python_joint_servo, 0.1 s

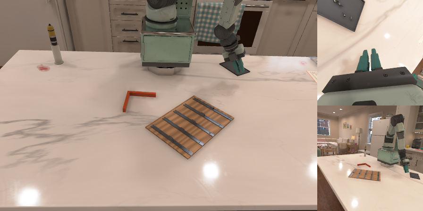R joints -45 53 25 136 16 -40 63, 144 368 75, 15 51 -85, 35 78 53, 11. Camera 1155 -93 649, -78 5 -62, 3 100 4
arm.servo_j([-0.793, 0.929, 0.432, 2.382, 0.275, -0.690, 1.107])
arm.gripper.move(0.011)

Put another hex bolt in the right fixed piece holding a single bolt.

arm.servo_j([-0.946, 0.933, 0.363, 2.411, 0.241, -0.790, 0.944])
